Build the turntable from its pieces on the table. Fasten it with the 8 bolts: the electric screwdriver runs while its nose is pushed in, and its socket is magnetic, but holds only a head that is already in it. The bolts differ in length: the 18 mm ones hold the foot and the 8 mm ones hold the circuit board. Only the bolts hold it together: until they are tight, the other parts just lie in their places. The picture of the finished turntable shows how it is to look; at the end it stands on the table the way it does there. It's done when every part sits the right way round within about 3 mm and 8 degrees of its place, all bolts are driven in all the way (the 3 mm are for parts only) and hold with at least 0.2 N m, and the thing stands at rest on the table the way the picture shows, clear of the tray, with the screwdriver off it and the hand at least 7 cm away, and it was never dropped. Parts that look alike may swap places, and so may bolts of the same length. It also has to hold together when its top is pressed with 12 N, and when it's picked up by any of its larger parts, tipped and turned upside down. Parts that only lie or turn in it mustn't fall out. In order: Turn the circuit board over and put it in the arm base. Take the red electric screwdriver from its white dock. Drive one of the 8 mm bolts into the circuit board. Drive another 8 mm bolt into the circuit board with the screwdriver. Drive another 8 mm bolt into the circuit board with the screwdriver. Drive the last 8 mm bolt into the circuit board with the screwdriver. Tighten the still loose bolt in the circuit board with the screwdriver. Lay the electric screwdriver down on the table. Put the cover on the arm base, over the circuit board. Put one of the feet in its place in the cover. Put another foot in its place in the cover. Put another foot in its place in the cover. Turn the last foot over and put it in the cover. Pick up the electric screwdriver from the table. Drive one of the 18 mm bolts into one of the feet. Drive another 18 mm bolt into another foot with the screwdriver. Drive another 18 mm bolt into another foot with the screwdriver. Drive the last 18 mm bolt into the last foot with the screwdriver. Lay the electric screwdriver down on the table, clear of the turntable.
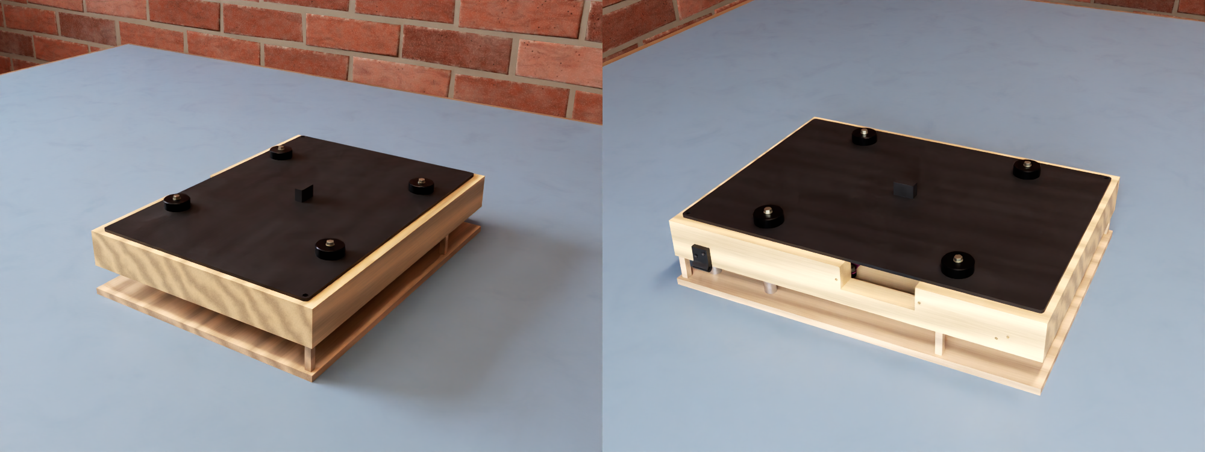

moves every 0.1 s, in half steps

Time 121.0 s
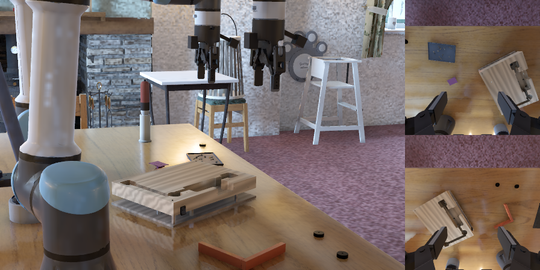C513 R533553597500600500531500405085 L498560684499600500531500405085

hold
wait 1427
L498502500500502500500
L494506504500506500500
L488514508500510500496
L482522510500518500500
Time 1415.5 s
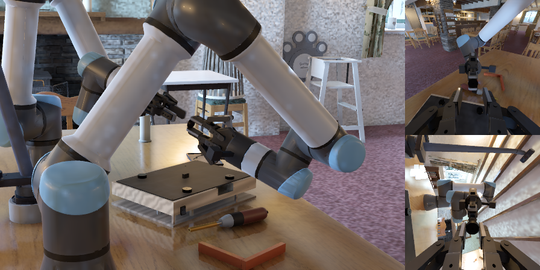C513 R491576601420466550528406482022 L480571609580535451447500415037

hold
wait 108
L504500498500500500503
L512504492
L518508486500500500496
L524512482
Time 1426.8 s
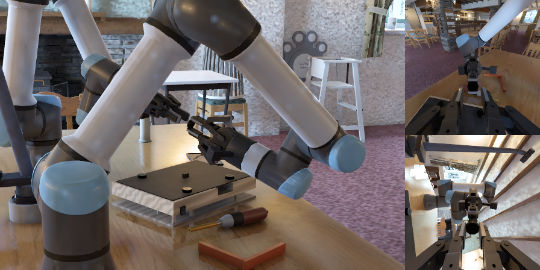C513 R491576601420466550528406482022 L482572607580535451447500415032

L526512482
L520510486
L512506490
L506504496
hold
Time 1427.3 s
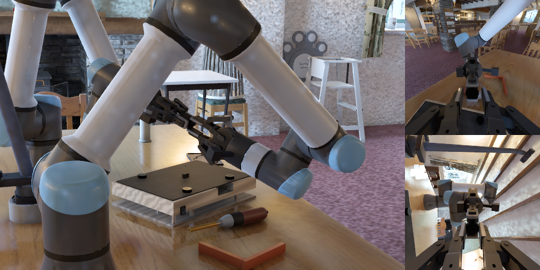C513 R491576601420466550528406482022 L487575604580535451447500415033

hold
L500500500500500500467
hold
hold
hold
hold
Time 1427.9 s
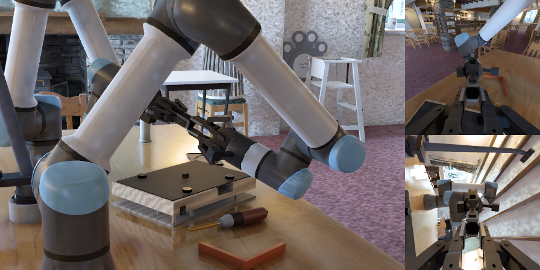C513 R491576601420466550528406482022 L487575604580535451447500415023

hold
hold
hold
hold
hold
hold
hold
R500500500500500500515
R500500500500500500514
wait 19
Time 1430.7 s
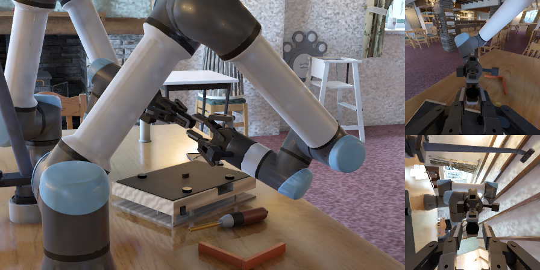C513 R491576601420466550528406482037 L487575604580535451447500415023

R506502496 L494496504
R516508490 L484492510
R526514484502498498500 L474490520500500502500
R534516481506496492500 L467492529502500506500
R532516483510496486500 L471496535506498512500
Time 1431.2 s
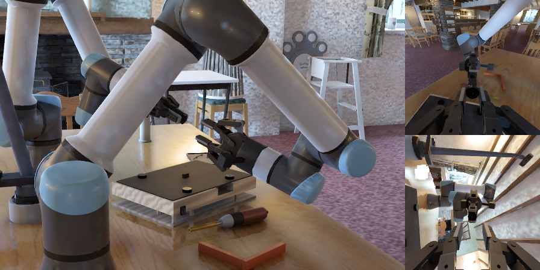C513 R497579598418468547525405479037 L481573609579538451447499415023

R524516488512496484504 L481504536508498518500
R518516494516492480500 L493512536512498522500
R516516496520490476500 L499518536514498526500
R516516496522490474500 L503522540513498528500
R516516494522490476500 L507526542515496530500
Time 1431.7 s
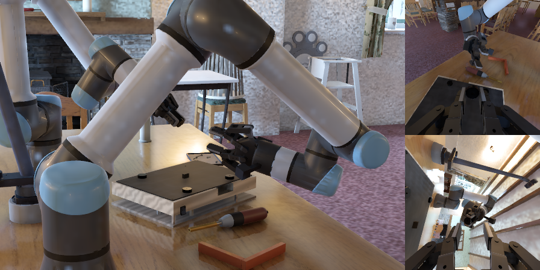C513 R502584596410477537509407465041 L479577618570557456449497414023

R514516496522488476500 L507526542515496532500
R514516496522486476500 L505526542515496532500
R514516496524486478500 L505524542517496532500
R516518496524486478504 L505526544517496532500
R516518496524486478500 L507526544517496532500
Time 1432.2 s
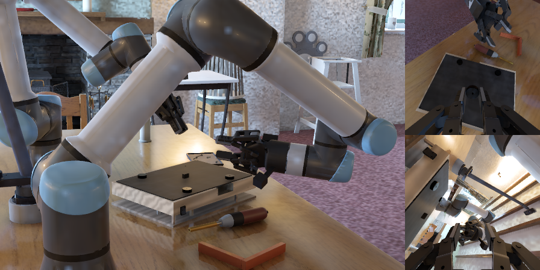C513 R507589595402493520495418443044 L481585631548582469454494412023

R516516494526484480497 L507526542517494530500
R516516494526484482500 L507526542517494530500
R514516496524482482500 L507526542517494530500
R516518496524482482500 L507526542517496530500
R516518496524482484500 L507524540517496530500
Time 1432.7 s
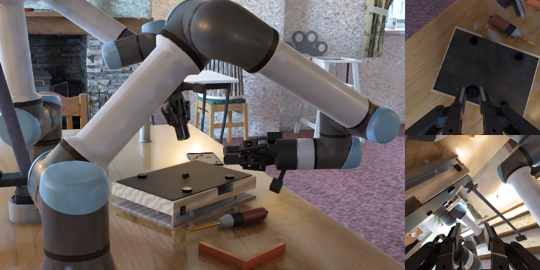C513 R512593593400506504493436424043 L483592643523596485459495409023

R516516496526480484500 L509524540517494530500
R516516496526478486505 L509524542519494528500
R516516494524478486500 L507530536516496524500
R516518494524478488497 L505540528514496520500
R516516496524476488500 L502538518510498514500
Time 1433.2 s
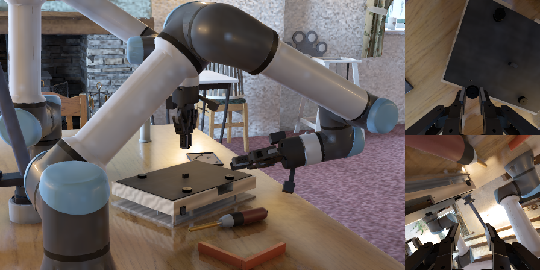C513 R516598592403520487503457410047 L485601652500600499464499407023

R518518496524476488500 L500530508
R518516496524476490500 L500518502
R516516496524476492500 L500508500
R516516496524474492500 L500502500
R518516494524474492505
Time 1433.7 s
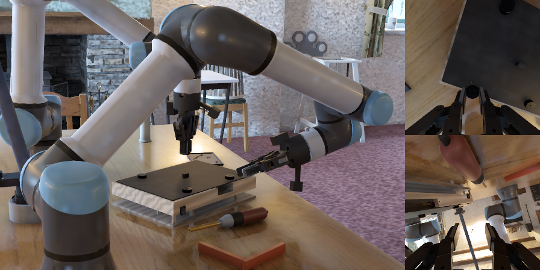C513 R521602591409531472520476405047 L485604653499600500464500407023

R518516494522472492500
R516516496522472492496
R516516496520472494500
R518516494520472496500
R516522496518474496500
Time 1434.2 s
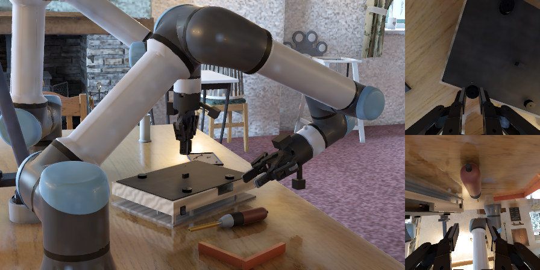C513 R526607590421544457546495411049 L485604653499600500464500407023

R512528496514476498500
R508532498510484498500
R506528500504494498504
R502518500
R500508500500498500497
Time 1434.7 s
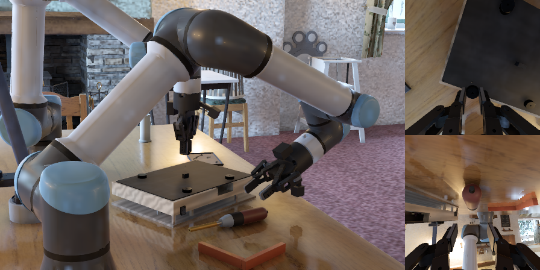C513 R528614589426547452554500416053 L485604653499600500464500407023

hold
hold
hold
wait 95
L500506500
L500516502
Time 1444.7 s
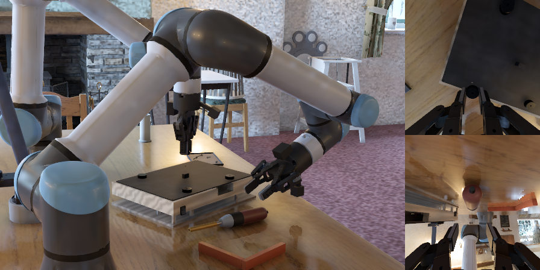C513 R528614590426547452555500416051 L485604653499600500464500407023

L498526502
L498532500
L500528500
L498522502
L500514502
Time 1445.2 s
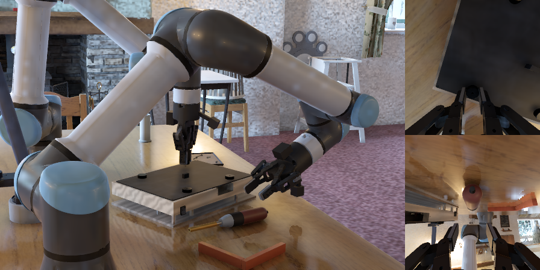C513 R528614590426547452555500416051 L485612653499600500464500407023

L500510500
L500506498
hold
L500502500
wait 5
L500502500500500500515
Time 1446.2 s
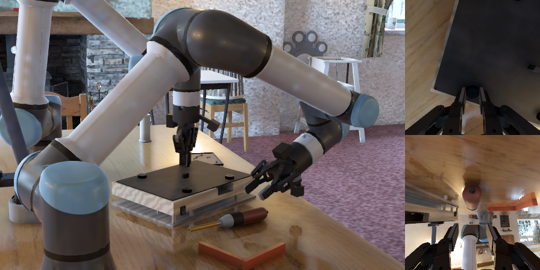C513 R528614590426547452555500416051 L485613653499600500464500407023

L500502500500500500511
hold
hold
hold
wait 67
L500488500
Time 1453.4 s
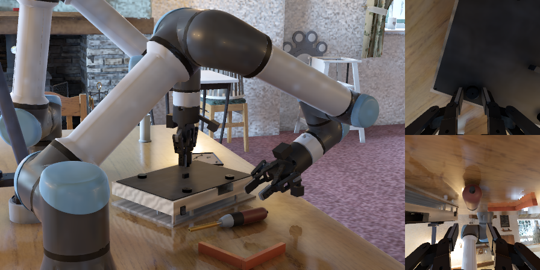C513 R528614590426547452555500416051 L485613653499600500464500407034

L500476502
L502464506500504500500
L502460514500510500503
L504470524500516500503
L505486534500522500497
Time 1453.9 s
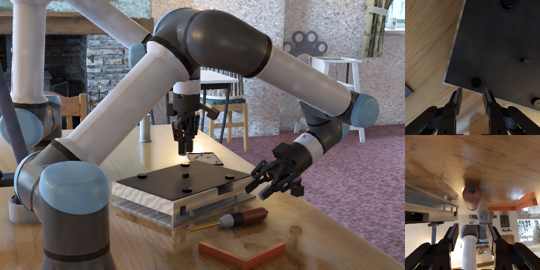C513 R528614590426547452555500416051 L485605656500600500457500410036

L505498544500528502500
L505504548500532502500
L505508552500534500500
L507508554502534500497
L507506554502534500500
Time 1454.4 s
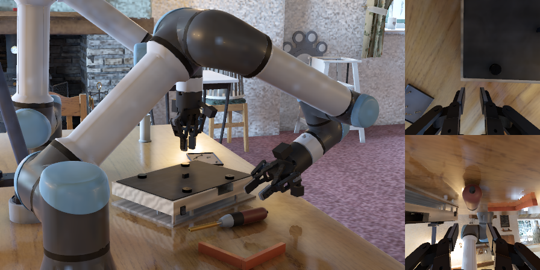C513 R528614590426547452555500416051 L487606670499600499432499427028

L507506554500534500500
L507506552500536500500
L507508552502536500496
L507508554502534500500
L507506556502534500500
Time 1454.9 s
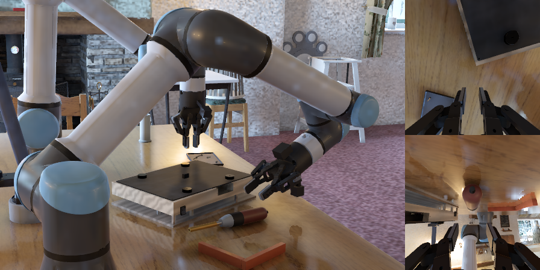C513 R528614590426547452555500416051 L488608685499600499412499453024

L507506554500534498500
L507506552500536498497
L505506552502536500500
L507506554502534500500
L507508554500534500500
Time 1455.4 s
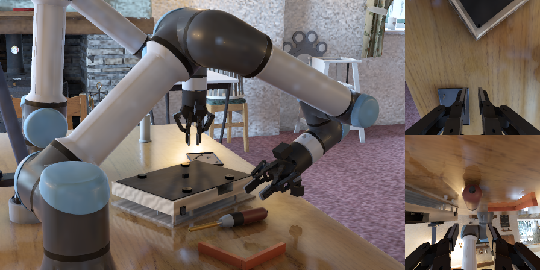C513 R528614590426547452555500416051 L490609699499600499401499485021

L507508552500534500496
L507506552502534500500
L507506552502536500500
L507508552500536500500
L507508554500534500497
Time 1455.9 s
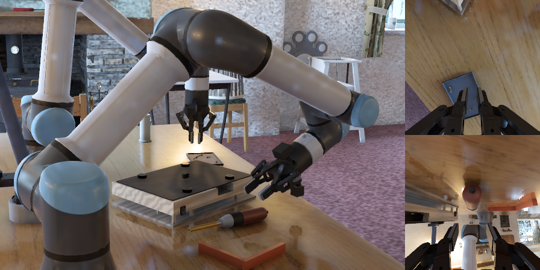C513 R528614590426547452555500416051 L492611712499600499401499516017

L507506554502534500500
L507506552502534500500
L507508552500534500500
L507508554500534500497
L505516552502534500500
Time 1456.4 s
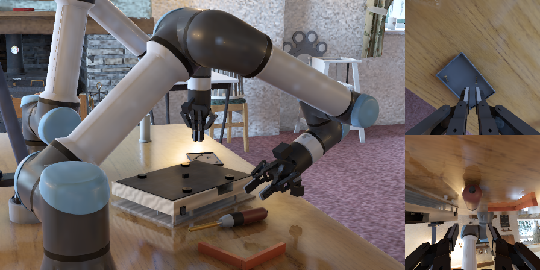C513 R528614590426547452555500416051 L494613729499600499414500550011

L505528548502532498500
L505540536500524498500
L502548520500514500500
L500542508
L500530502
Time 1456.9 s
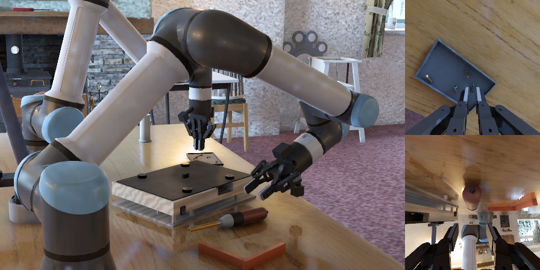C513 R528614590426547452555500416051 L494623737499600499425500566011

L500514500
L500504500
hold
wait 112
R500502500
R500508500
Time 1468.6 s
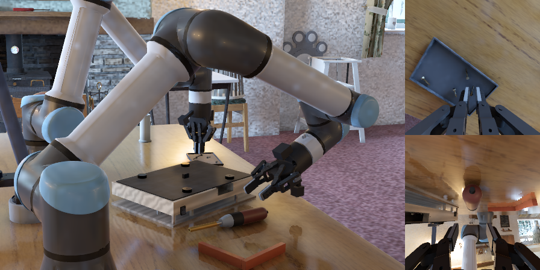C513 R528614590426547452555500416051 L495625737499600499425500566011

R500518500
R500526500
R500532500
R502532500
R500528500
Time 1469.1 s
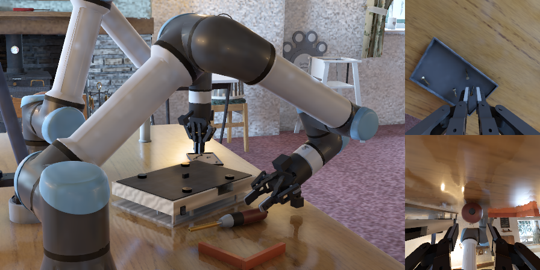C513 R528622590426547451555500416051 L495625737499600499425500566011

R500524500
R500524500
R500524500
R500520500
R500512500
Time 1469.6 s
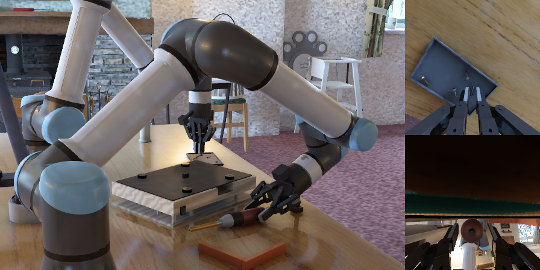C513 R528628590426547451555500416051 L495625737499600499425500566011

hold
hold
hold
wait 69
R500500500500500500460
R500500500500500500460
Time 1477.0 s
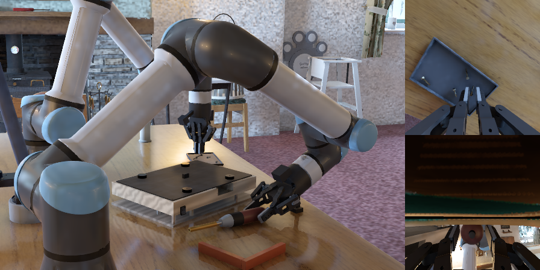C513 R528628590426547452555500416048 L495626737499600499425500566011

R500500500500500500460
R500500500500500500490
R500498500500500500490
R500488500500500500490
R500476500
R500458498500500498500
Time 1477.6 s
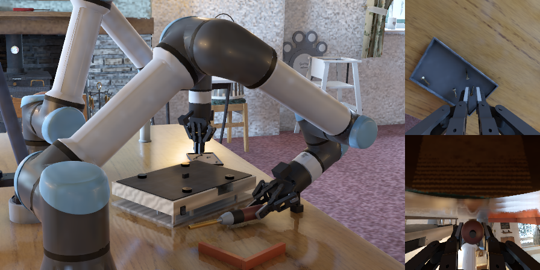C513 R528625590427548452555500416033 L495626737499600499425500566011

R498444496502502498500
R494434488506500492500
R488436478510500484500
R487442472514500476500
R485450468516500474500
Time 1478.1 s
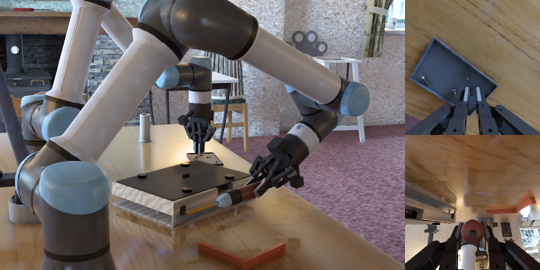C513 R526610585433560456555500416033 L495626737499600499424500566011

R485450466519500472500
R485450466519500470500
R485450466519500470500
R485450464517500472500
R485450464517500472500
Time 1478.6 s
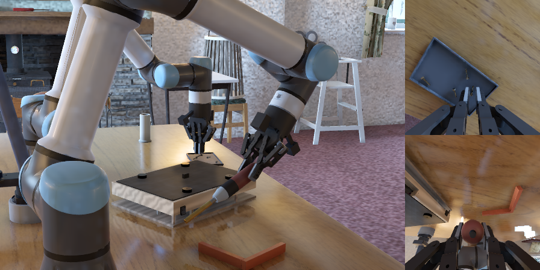C513 R522597575453583470554500416033 L495626737499600499424500566011

R483450466519500470500
R485450466519500470500
R485450466517500472500
R483448466517500472500
R483448466517498472500
